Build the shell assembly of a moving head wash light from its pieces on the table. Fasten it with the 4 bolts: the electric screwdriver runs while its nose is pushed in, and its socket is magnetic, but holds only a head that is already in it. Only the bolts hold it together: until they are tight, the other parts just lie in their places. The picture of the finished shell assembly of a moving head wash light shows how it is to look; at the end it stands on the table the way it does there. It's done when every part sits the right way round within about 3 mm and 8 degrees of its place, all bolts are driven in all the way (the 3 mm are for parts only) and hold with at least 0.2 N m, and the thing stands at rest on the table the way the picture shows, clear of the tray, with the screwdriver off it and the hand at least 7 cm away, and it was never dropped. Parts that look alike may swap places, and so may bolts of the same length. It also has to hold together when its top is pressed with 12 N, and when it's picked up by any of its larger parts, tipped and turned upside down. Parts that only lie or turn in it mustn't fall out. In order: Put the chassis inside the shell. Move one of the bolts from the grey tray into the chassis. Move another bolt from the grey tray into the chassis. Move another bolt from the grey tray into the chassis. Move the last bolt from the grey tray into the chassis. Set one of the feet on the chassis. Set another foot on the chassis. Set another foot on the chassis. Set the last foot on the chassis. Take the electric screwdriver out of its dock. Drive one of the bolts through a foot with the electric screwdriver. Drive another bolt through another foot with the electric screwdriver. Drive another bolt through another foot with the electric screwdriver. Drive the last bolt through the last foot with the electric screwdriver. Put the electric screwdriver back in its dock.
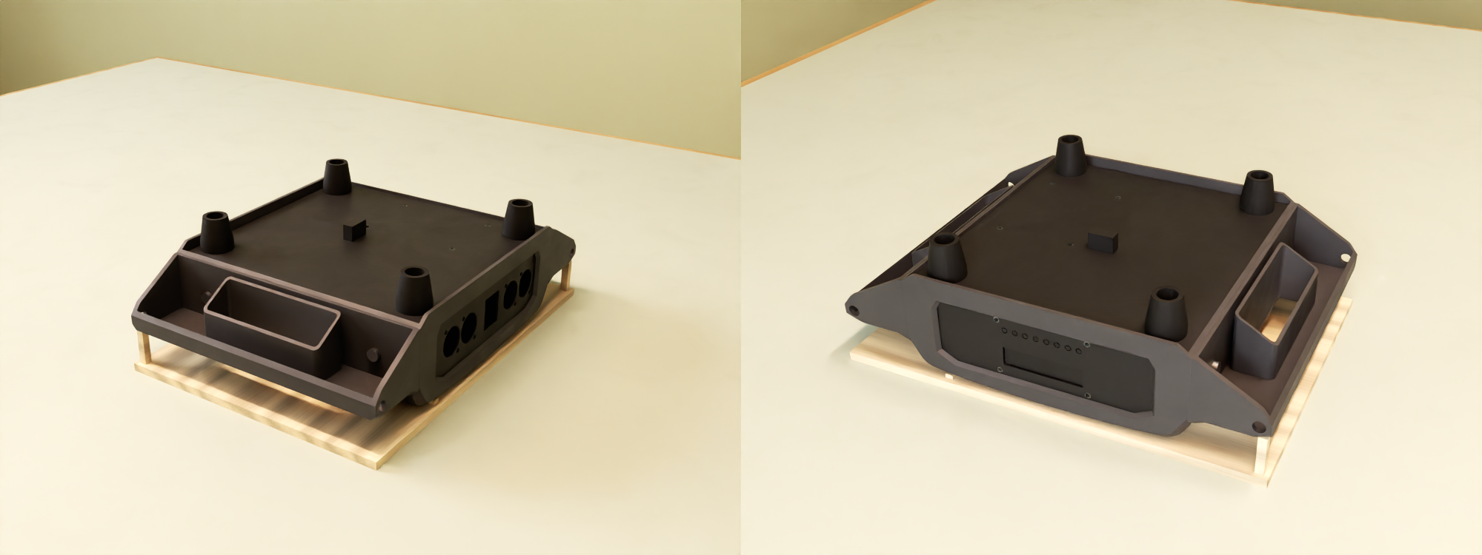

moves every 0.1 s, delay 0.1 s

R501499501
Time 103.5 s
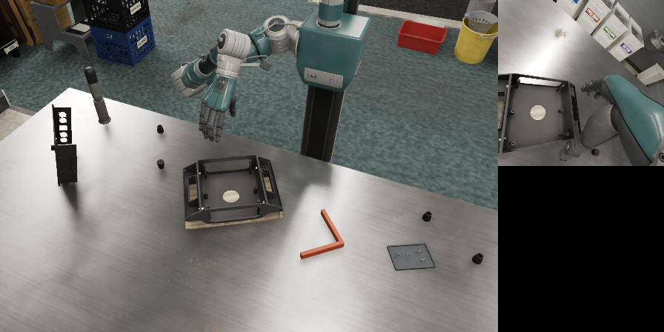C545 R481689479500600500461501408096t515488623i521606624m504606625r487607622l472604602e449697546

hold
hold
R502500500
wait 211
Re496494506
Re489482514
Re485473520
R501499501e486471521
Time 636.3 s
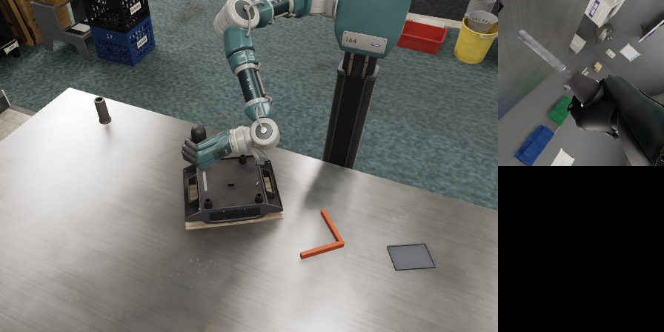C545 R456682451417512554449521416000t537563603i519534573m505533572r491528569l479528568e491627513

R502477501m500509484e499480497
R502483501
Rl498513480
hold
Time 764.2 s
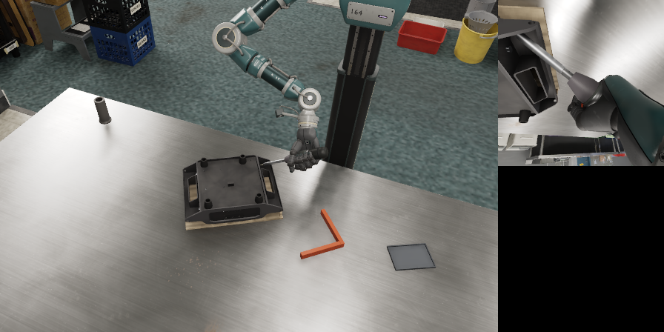C545 R534725469465514407538593500000t536563603i519534572m506533572r491529567l479528566e483663555

R505505500515490494500i502509484
R505505500516490494500
R505504501516491495500m499511488e492475480
R505504501516491496500
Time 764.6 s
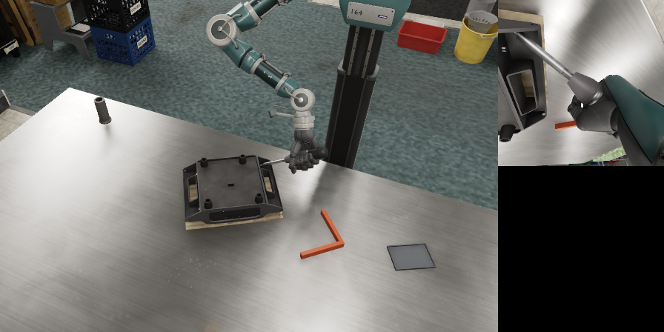C545 R536728469479535409543587524000t536563603i520534572m506533572r491529567l479528566e479655550

R505504502515491495500
R505505503515491495500
R504505504516491495500
R504504504516491495500i501509484
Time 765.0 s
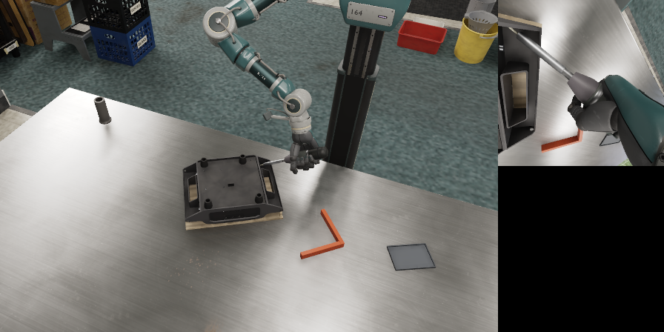C545 R538731470493554416543577547000t536563603i520534572m505533571r491529567l479528566e478647542

R505503504516491495500
R505503504514491496500r498512488
R504501503511493497500
R503500503507496498500e503494491
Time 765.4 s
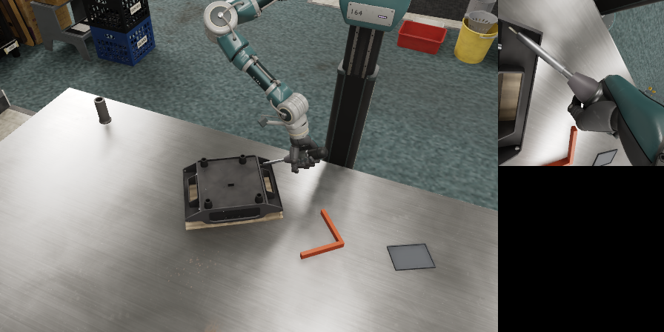C545 R540733472507570429540563566000t536563603i520534572m505533571r491529567l479528566e479639534

R502500503504498499500
hold
hold
Rm500511489
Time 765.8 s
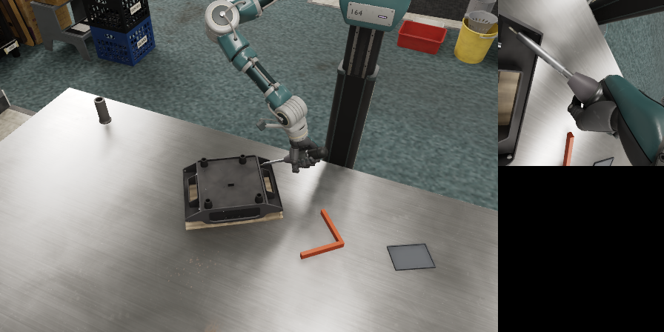C545 R541734473512574434539558572000t536563603i519534572m505533571r491529567l479528566e480638532

hold
hold
hold
hold
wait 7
